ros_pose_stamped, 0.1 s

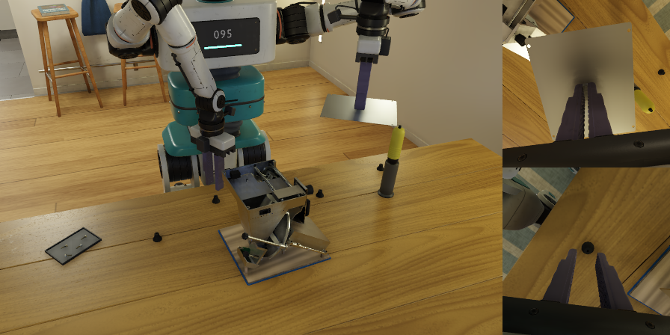R 236 -58 66, -1 0 -100, 86 52 0, 30. L 406 272 343, 0 0 -100, -84 54 0, 6. Base. Camera 1229 -258 753, -81 25 -53, 30 96 0
right_pose: {position: {x: 0.2355, y: -0.0585, z: 0.0663}, orientation: {x: -0.491, y: -0.871, z: 0.001, w: 0.002}}
right_gripper: {position: 0.0295}
left_pose: {position: {x: 0.4058, y: 0.2723, z: 0.3426}, orientation: {x: -0.479, y: 0.878, z: 0.000, w: 0.002}}
left_gripper: {position: 0.0063}
base: {forward: 0.0000, left: 0.0000, turn_left: 0.000}

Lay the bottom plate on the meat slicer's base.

right_pose: {position: {x: 0.2355, y: -0.0587, z: 0.0664}, orientation: {x: -0.491, y: -0.871, z: 0.001, w: 0.003}}
left_pose: {position: {x: 0.4136, y: 0.2198, z: 0.3396}, orientation: {x: -0.404, y: 0.915, z: -0.003, w: 0.005}}
left_gripper: {position: 0.0000}
base: {forward: -0.0001, left: 0.0000, turn_left: 0.000}
